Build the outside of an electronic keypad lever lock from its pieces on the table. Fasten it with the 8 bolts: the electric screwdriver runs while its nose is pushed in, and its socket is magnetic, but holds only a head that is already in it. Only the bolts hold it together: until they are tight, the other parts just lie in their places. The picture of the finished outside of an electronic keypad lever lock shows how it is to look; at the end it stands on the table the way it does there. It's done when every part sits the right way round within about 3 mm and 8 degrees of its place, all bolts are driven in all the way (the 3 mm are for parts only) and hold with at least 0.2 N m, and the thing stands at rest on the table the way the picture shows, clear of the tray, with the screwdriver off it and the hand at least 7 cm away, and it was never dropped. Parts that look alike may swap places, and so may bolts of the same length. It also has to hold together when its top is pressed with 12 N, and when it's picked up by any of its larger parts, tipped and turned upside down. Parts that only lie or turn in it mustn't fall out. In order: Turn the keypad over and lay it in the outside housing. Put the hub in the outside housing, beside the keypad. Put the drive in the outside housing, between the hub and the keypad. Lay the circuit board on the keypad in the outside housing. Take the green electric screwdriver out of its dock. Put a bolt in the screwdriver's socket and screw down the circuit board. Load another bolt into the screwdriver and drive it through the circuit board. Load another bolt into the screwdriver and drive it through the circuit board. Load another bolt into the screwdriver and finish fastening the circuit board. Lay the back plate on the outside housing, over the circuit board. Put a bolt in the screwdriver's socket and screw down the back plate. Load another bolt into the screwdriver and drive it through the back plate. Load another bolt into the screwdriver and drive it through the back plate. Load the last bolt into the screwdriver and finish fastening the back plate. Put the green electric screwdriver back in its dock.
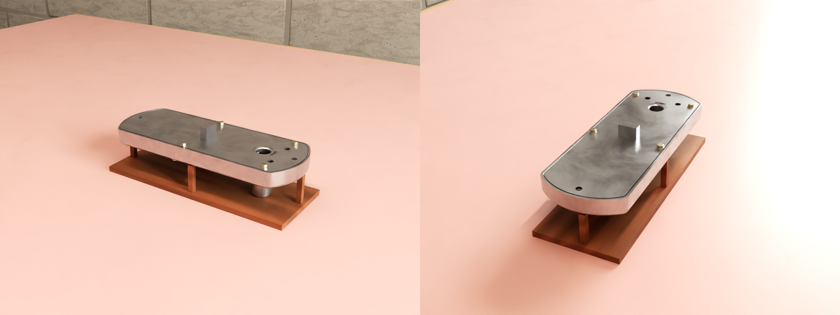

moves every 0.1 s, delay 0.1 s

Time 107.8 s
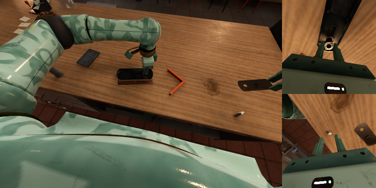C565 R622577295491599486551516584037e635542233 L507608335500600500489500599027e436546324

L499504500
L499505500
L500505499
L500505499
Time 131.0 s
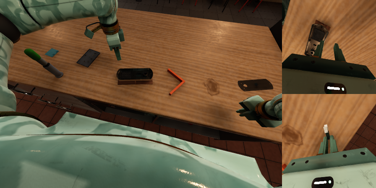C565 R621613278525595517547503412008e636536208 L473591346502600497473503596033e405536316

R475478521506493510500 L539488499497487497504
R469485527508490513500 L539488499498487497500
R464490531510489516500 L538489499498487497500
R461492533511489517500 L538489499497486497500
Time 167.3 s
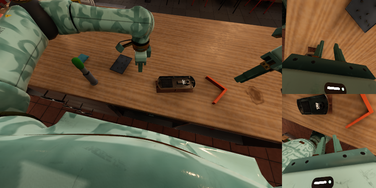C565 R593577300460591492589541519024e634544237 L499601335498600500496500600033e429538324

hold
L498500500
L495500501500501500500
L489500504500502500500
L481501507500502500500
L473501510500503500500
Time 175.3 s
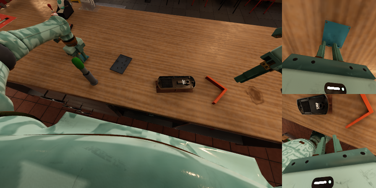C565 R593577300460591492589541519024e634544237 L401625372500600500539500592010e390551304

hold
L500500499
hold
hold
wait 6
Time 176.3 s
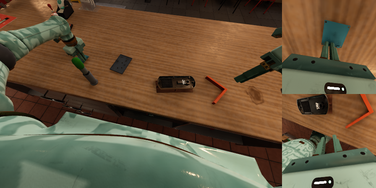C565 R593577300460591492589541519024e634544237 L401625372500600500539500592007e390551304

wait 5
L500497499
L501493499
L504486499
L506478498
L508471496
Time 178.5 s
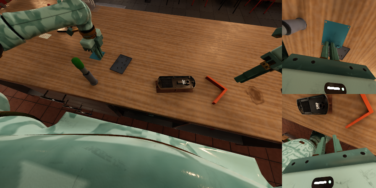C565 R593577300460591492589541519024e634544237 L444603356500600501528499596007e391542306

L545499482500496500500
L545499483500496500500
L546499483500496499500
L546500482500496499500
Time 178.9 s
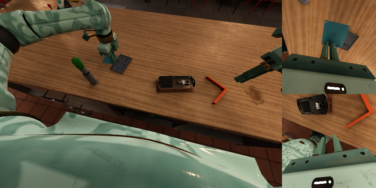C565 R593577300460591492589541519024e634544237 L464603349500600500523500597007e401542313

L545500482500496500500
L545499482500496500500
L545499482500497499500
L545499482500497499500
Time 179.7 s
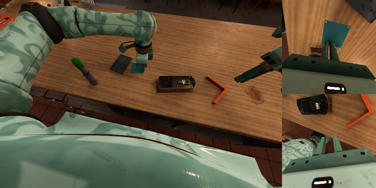C565 R593577300460591492589541519024e634544237 L505603333501600500511500599007e433541324

L545499482500496499500
L545500483500496499500
L544501483500497499500
L540504484500497499500
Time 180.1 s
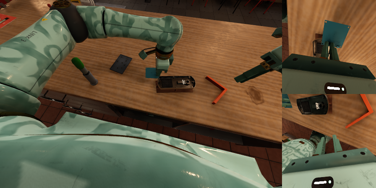C565 R593577300460591492589541519024e634544237 L525603326500600500504500600007e453540324

L534507486501497499500
L526509489
L519510492
L512510495
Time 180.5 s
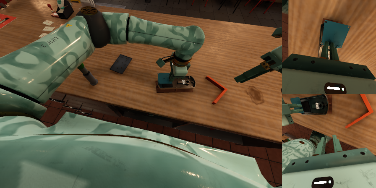C565 R593577300460591492589541519024e634544237 L541606319501600500500500600007e468542319

L506508497
L502505499
hold
L500500499
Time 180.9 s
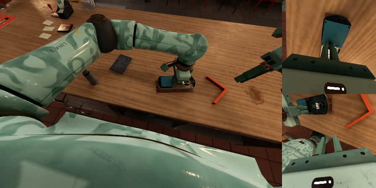C565 R593577300460591492589541519024e634544237 L544610318501600500501500600007e472545317

hold
hold
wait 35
L500501500
L500503501500499500500
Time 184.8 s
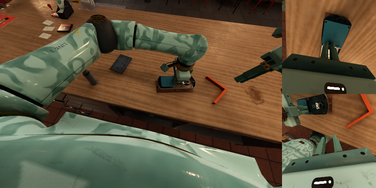C565 R593577300460591492589541519024e634544237 L544610318501600500501500600007e472545317

L500505501
L499507500
L499507500
L500505500
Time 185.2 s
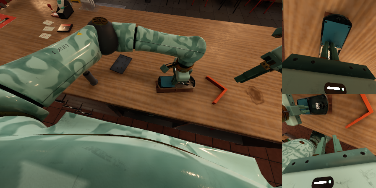C565 R593577300460591492589541519024e634544237 L544612318501600500500500600007e472546317

L500503500
L499502500
L499502500
hold
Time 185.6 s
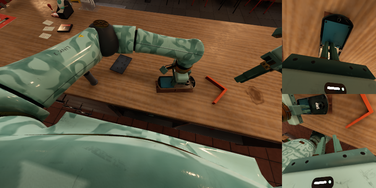C565 R593577300460591492589541519024e634544237 L544614318501600500500500600007e472548317

L500501499
L500500499
hold
hold
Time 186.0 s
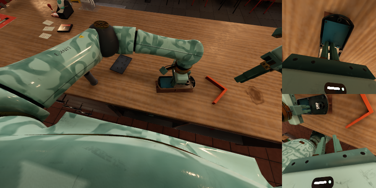C565 R593577300460591492589541519024e634544237 L544615318501600500500500600007e472548317

hold
hold
hold
hold
hold
hold
hold
hold
hold
hold
hold
hold
hold
hold
hold
hold
hold
hold
L499499500500499500500
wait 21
L500500499
hold
hold
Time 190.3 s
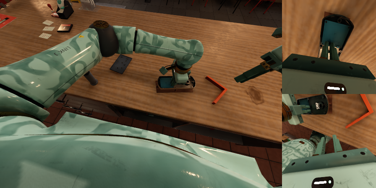C565 R593577300460591492589541519024e634544237 L544615318501600500499500600007e472548317

L500499499
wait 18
L500500500500500500515
L500500500500500500506
hold
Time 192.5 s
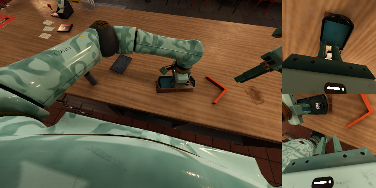C565 R593577300460591492589541519024e634544237 L544615318501600500499500600022e472548317

hold
hold
L500498499
L500496500
L500491500
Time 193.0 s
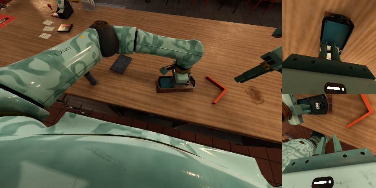C565 R593577300460591492589541519024e634544237 L544615318501600500499500600013e472548317

L499484500
L499481500
L500484499
L500490499
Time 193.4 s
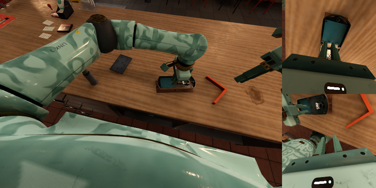C565 R593577300460591492589541519024e634544237 L544609318501600500499500600013e472544318

L500496499
hold
hold
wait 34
L500497500
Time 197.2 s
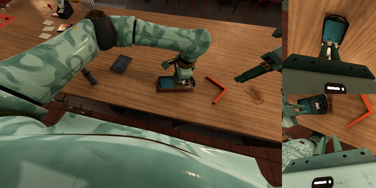C565 R593577300460591492589541519024e634544237 L544606318501600500499500600013e472543318

L500493500
L500486500
L499478500
L499470499
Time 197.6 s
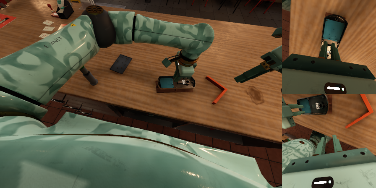C565 R593577300460591492589541519024e634544237 L544602318501600500499500600013e472540318

L500465499
L500465500
L500467500
L500474499
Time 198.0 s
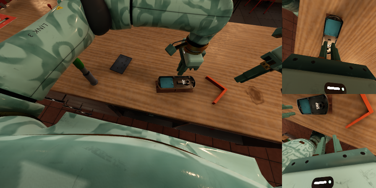C565 R593577300460591492589541519024e634544237 L544587318502600500499500600013e471531319

L500483499
L500492500
L499497500
hold
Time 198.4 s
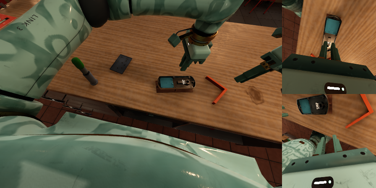C565 R593577300460591492589541519024e634544237 L545581318501600500499500600013e471526318

hold
hold
B500502500
B500511500
B500524500
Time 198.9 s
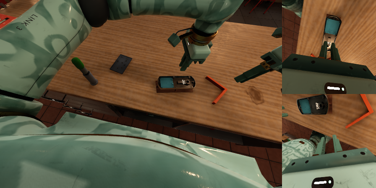C565 R593577300459591492589541519024e634544237 L544581318501600500499500600013e471526318

B500537500
B500547500
B500554499
B500559499
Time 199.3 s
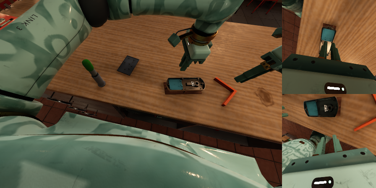C565 R593577300459591492589541519024e634544237 L544581318501600500499500600013e471526318

B501559500
B501555500
B500548500
B500538500
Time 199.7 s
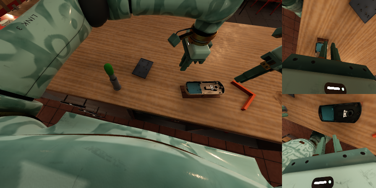C565 R593577300460591492589541519024e635544236 L545581318502600500499500600013e472526318

L502499498500500500500 B500525500
L502500499 B500512500
hold
hold
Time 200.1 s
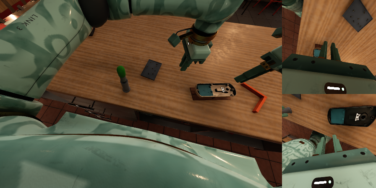C565 R593577300460591492589541519024e635544236 L545581318502600500499500600013e472526318

hold
hold
hold
hold
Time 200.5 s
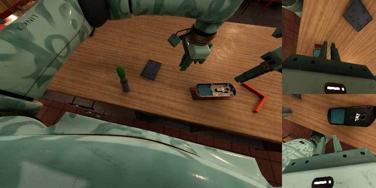C565 R593577300460591492589541519024e634544237 L545581318502600500499500600013e471526318

hold
hold
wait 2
R500501500 L500501500
R500507500e500509501 L500507500
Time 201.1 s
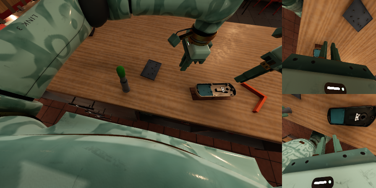C565 R593577300460591492589541519024e634544237 L544581318502600500499500600013e471526318

R500516500e502519503 L500516500
R500523501499500500500e503525503 L500523501499500500500e500518509
R500526501e504528503 L500526501e500519511
R499528500e505531502 L499528499e501523512
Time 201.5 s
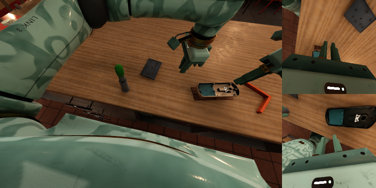C565 R592578297460591491589541519024e634546235 L544582316502600499499501600013e471526318

R499529499e506531502 L500528499e501525513
R500527499e507529502 L500527500e502523514
R500523499e508526502 L500524500e502519513
R499517499e508520502 L499517499e502512512
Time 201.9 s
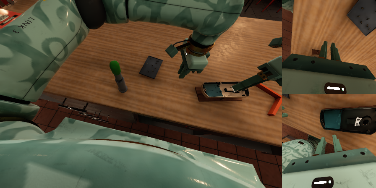C565 R591580293460591491589541519024e634550231 L543584311502600499499501600013e470527318

R499510498501500500500e507513501 L499510498501500500500e502505509
L500502498
L500498498
hold
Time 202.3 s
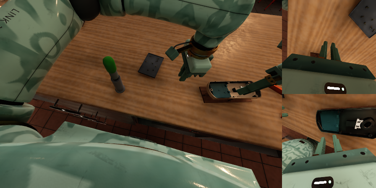C565 R590577287460591492589541519024e634546225 L541581305502600500499500600013e469520315

hold
hold
hold
hold
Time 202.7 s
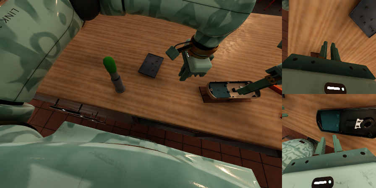C565 R590577287460591492589541519024e634546226 L542581306502600500499500600013e469520315

hold
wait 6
R499499500
R496498500 L498499501500502500500
R491496501500501499500 L495499502500505499500
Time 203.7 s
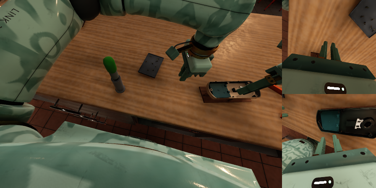C565 R590577287460591492589541519024e634546226 L542581306502600500499500600013e469520315

R482494502500502498500 L490498505501509497500
R473491504500503497500 L486497508502513496500
R464488505500504496500 L482496510502518496500
R459486505500504496503 L479495512501522495500
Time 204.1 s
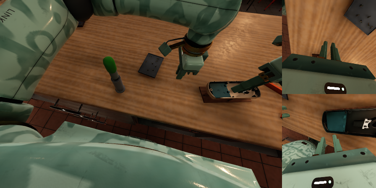C565 R582575289462592493591539516024e633547231 L538580308505600501512498599013e463522318

R455485506500504496500 L477494513502524494500
R453485507500505496503 L477494513502525494500
R453485506500505496500 L477494513502524494500
R454485506500505496504 L476495513502524494500
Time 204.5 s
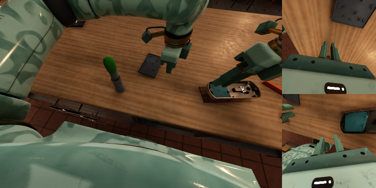C565 R563568292468595495594532510030e628545248 L528578314515599500546493588013e448528321

R454485506500505495500 L476495512502524494500
R454485506500505495504 L477495512502524494500
R454485507500505496500 L477495512502524494500
R454485506500505496503 L476495513502524495500
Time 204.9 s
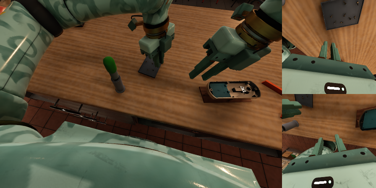C565 R542562294476597497597524502038e616536268 L518575320524597496574484565013e433535322

R454485506500505496500 L475494512502525495500
R454485507500505496504 L473494512503525495500
R454485507500505496500e454477524 L470495512503524495500
R454485506500505496504 L467495511502524495500
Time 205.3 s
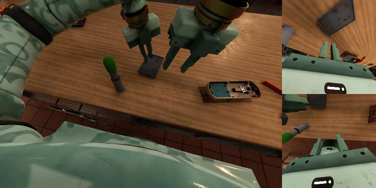C565 R522556298483599498598517495045e598524283 L506573326529595490592476532013e422541319

R454484506501505496500 L465494511502525496500e478509492
R454484506501505496504 L464494511503525497500
R453483506500504497500 L463495512503525497500
R454484506500504497503 L462494512503525497500
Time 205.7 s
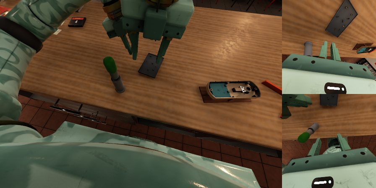C565 R504550300490599499599510488053e575512290 L493571330530594483595469500013e411544315

R456486506501505497500 L462494512503525497500
R460489506500504497504 L462494512503524496500
R467493505500503497500 L462494511503525496500
R476498503501503498504 L462494511503525497500
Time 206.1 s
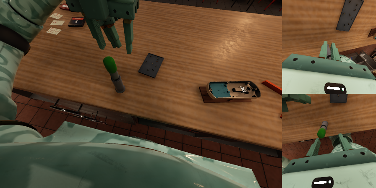C565 R482543303498600499598502480060e552503289 L473568337527593475584464458013e403544312

R486502502 L463494512503524498500e488484495
R493504501 L464494511502523498500e487479495
R497503501 L470494510502520498500e489477495
R499501500 L477496508502516498500e491473494
